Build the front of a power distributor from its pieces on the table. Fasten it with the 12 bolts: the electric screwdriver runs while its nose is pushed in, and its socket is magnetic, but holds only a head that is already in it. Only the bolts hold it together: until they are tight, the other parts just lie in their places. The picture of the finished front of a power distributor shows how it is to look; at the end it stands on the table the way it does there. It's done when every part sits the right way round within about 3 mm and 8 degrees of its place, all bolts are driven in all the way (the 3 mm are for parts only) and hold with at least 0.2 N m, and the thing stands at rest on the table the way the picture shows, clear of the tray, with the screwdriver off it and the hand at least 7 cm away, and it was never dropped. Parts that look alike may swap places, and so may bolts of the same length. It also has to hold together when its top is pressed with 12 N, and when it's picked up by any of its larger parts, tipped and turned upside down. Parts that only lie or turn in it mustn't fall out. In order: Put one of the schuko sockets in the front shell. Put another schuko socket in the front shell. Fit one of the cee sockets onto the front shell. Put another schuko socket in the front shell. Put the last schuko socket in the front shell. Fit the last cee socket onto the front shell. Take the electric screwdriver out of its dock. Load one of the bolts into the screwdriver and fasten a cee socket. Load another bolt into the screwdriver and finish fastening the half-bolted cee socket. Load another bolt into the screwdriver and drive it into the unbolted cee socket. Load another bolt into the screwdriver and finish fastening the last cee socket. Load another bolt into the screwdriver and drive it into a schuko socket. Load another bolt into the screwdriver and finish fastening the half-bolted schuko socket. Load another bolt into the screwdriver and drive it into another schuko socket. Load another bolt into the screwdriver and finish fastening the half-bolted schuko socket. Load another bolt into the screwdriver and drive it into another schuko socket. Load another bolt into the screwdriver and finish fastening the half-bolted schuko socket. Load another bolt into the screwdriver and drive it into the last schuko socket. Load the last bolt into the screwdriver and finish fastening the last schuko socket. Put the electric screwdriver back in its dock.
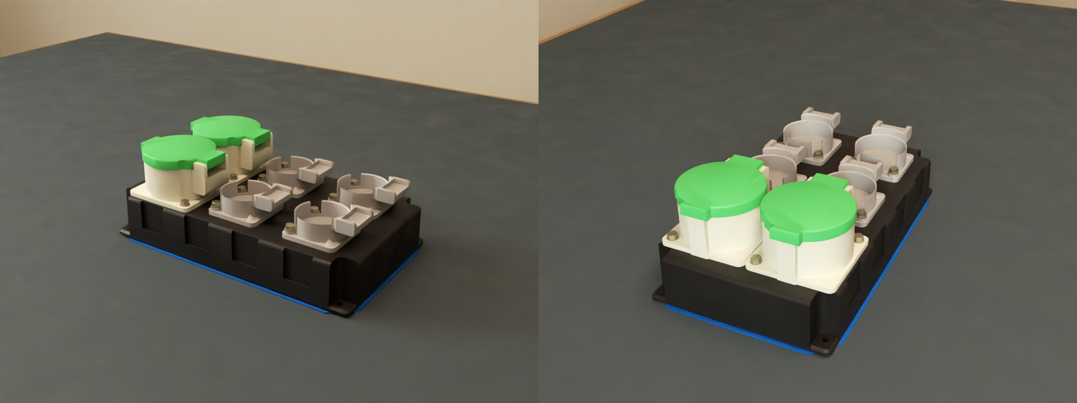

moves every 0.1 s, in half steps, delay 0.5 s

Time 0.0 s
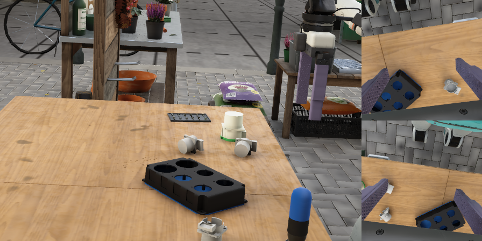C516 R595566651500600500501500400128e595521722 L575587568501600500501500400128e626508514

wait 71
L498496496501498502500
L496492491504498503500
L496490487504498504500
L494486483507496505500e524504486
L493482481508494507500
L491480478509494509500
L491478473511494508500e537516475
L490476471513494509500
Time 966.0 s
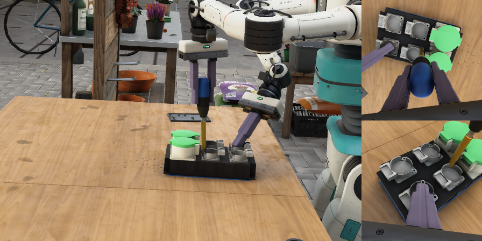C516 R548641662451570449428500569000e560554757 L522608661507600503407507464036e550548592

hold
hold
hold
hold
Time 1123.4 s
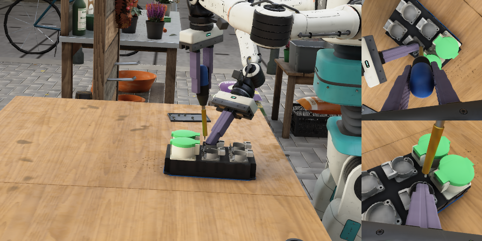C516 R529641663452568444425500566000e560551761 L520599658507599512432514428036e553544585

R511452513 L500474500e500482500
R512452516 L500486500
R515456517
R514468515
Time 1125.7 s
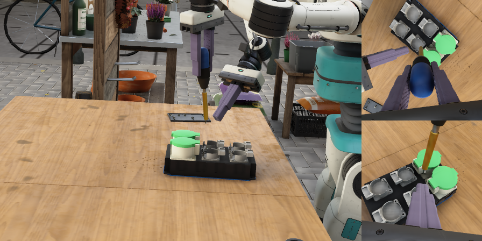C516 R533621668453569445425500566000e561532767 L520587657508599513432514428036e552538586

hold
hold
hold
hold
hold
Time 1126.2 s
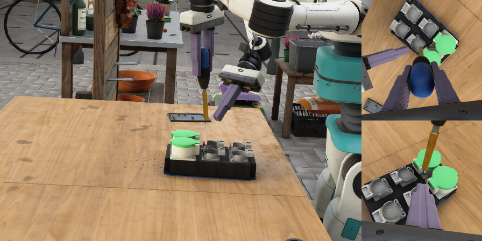C516 R533621668453569445425500566000e561532767 L520587657508599513432514428036e552538586

hold
hold
hold
hold
hold
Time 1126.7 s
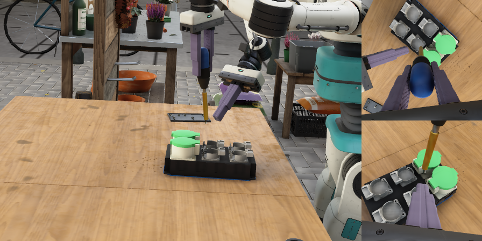C516 R533621668453569445425500566000e561532767 L520587657508599513432514428036e552538586

hold
hold
hold
hold
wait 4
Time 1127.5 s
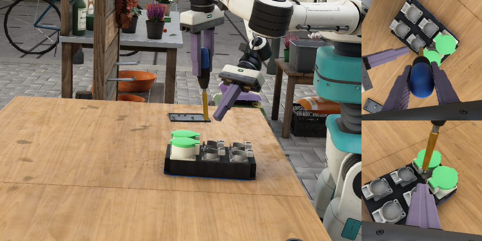C516 R533621668453569445425500566000e561532767 L520587657508599513432514428036e552538586

hold
hold
hold
hold
hold
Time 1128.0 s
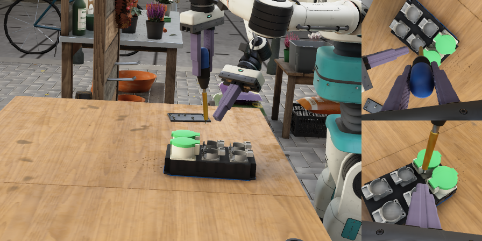C516 R533621668453569445425500566000e561532767 L520587657508599513432514428036e552538586

hold
hold
R499500503499500503500
R496502511496500504500
R493506526489500510500 L501498506501500502500
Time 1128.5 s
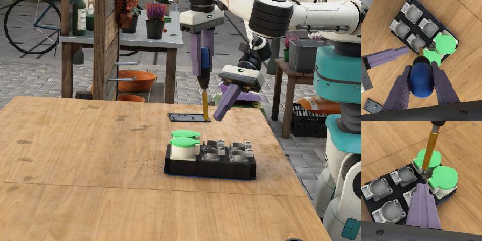C516 R533621668453569445425500566000e561532767 L520587657508599513432514428036e552538586

R487510542483502515500 L500498518499502503500
R483514555477504520524 L501500538499508503500
R482518563474502524500 L502502559498512505500
R482522567474502524500 L501504571499514507500
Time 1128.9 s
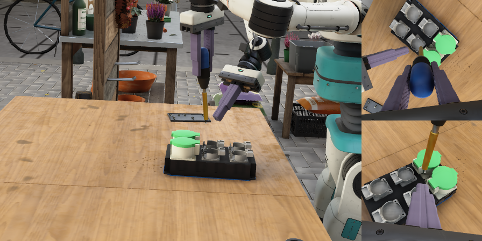C516 R533622668452569445425500566000e561533767 L520587657508599513432514428036e552538586

R485526563476502523500 L502506572499514507500
R485528556478502522500 L501510571499514507500
R488528548480502519500 L502514566498512505500
R489528546484502517500 L502516562500512504500
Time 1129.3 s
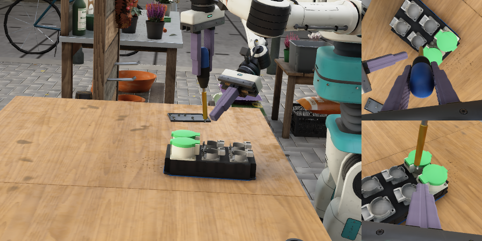C516 R531623676445557439426500567000e568547782 L520587661506599512430513429036e551538589

R490528543486502516500 L500518558500512504500e489500550
R493524535488502512500e527526500 L501522560499512507500
R495514525489502510500 L501524564499512507500
R498504510494500505500 L502520553498510505500
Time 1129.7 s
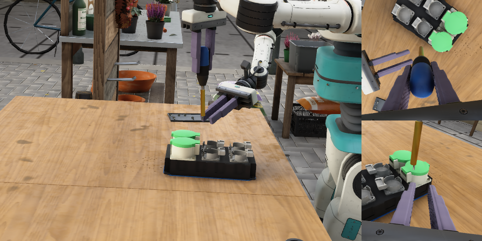C516 R527629690436535431427500568024e590569799 L520589677502599510423508437036e545538602

R503504501 L502516535499506503500
L500504518
hold
hold
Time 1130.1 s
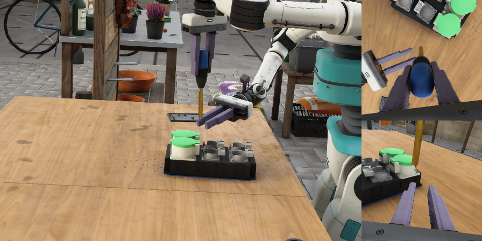C516 R525636699432521430428499569024e602580801 L520594690500600509417505444036e543538613

hold
hold
hold
hold
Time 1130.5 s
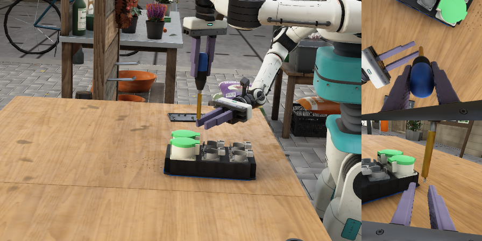C516 R524636701432517429428499569024e602580800 L520597699497600508414502449036e542539621

hold
hold
hold
hold
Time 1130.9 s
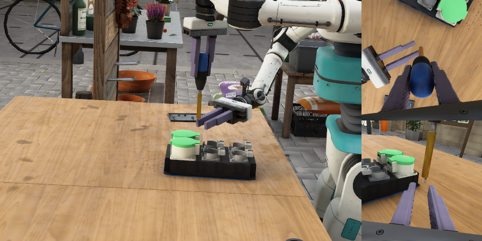C516 R524636701432518429428499569024e602580800 L520597699497600509414502448036e542539621

hold
hold
hold
hold
hold
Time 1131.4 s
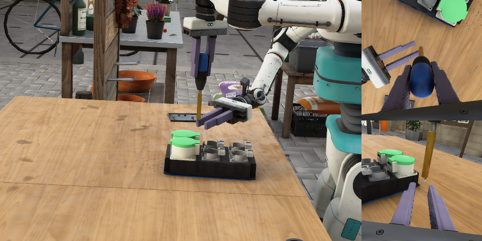C516 R524636701432518429428499569024e602580801 L520597699497600508414502448036e542539621

hold
hold
hold
hold
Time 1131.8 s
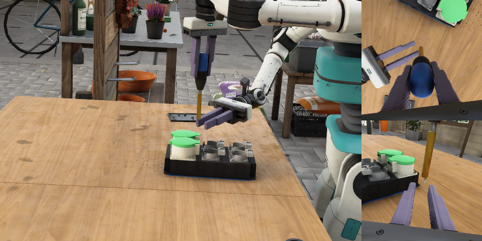C516 R524636701432518429428499569024e602580801 L520597699497600508414502448036e542539621

hold
hold
hold
hold
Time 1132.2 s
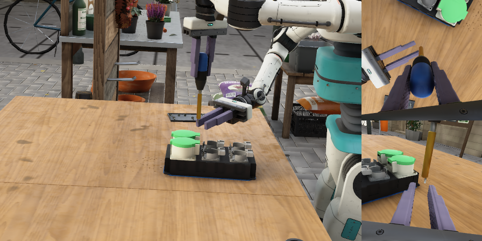C516 R524636701432518429428499569024e602580801 L520597699497600508414502448036e542539621

hold
hold
hold
hold
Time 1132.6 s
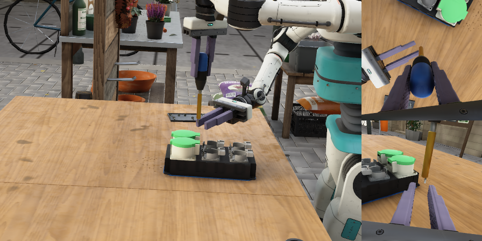C516 R524636701432518429428499569024e602580800 L520597699497600508414502448036e542539621

hold
hold
hold
hold
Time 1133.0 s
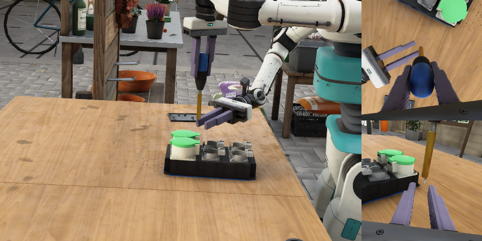C516 R524636701432518429428499569024e602580800 L520597699497600508414502448036e542539621

hold
hold
hold
hold
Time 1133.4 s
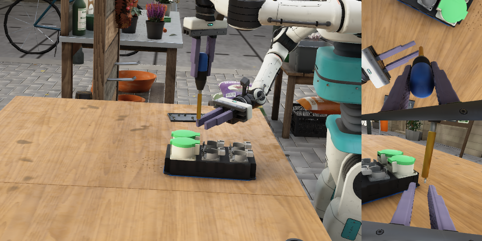C516 R524636701432518429428499569024e602580800 L520597699497600508414502448036e542539621

hold
hold
hold
hold
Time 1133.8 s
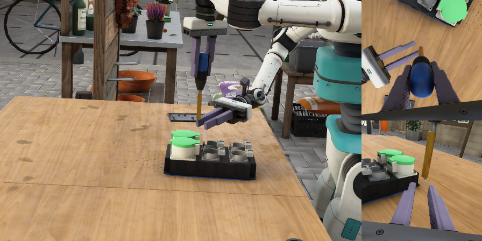C516 R524636701432518429428499569024e602580800 L520597699497600508414502448036e542539621

hold
hold
hold
hold
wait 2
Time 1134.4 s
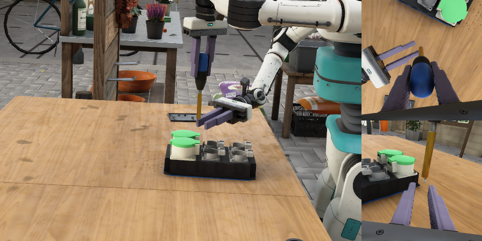C516 R524636701432518429428499569024e602580800 L520597699497600508414502448036e542539621

hold
hold
hold
hold
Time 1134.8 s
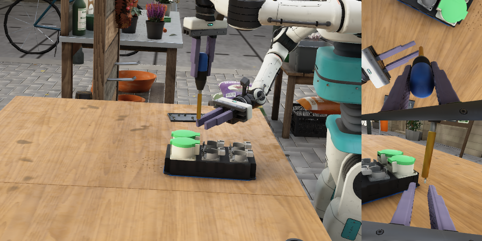C516 R524636701432518429428499569024e602580800 L520597699497600508414502448036e542539621

hold
hold
hold
hold
hold
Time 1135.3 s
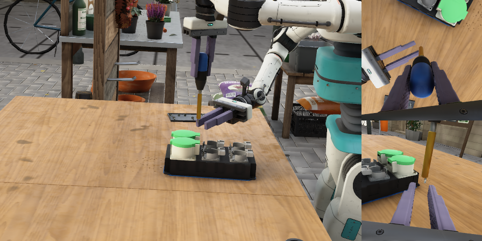C516 R524636701432518429428499569024e602580800 L520597699497600508414502448036e542539621

hold
hold
hold
hold
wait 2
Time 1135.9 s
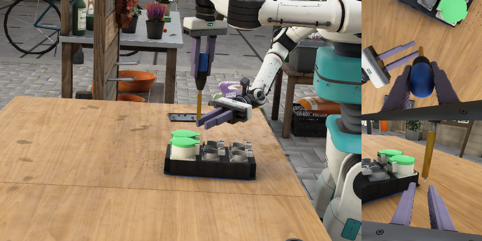C516 R524636701432518429428499569024e602580800 L520597699497600508414502448036e542539621

hold
hold
hold
hold
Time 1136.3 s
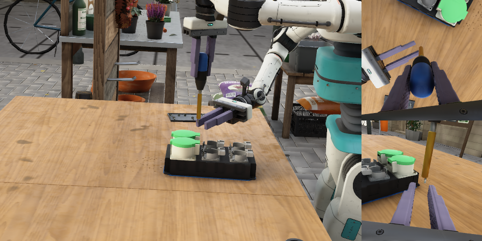C516 R524636701432518429428499569024e602580800 L520597699497600508414502448036e542539621

hold
hold
hold
hold
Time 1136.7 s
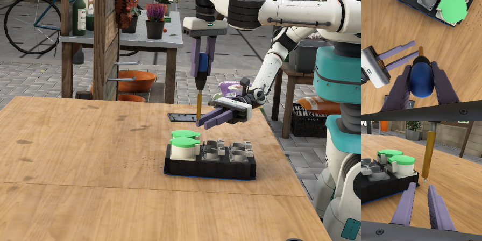C516 R524636701432518429428499569024e602580800 L520597699497600508414502448036e542539621

hold
hold
hold
hold
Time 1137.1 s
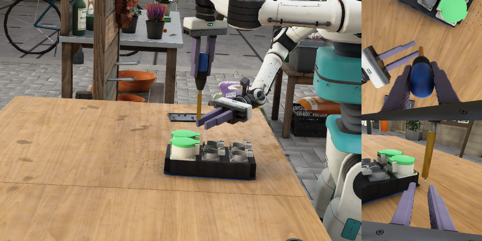C516 R524636701432518429428499569024e602580800 L520597699497600508414502448036e542539621

hold
hold
hold
hold
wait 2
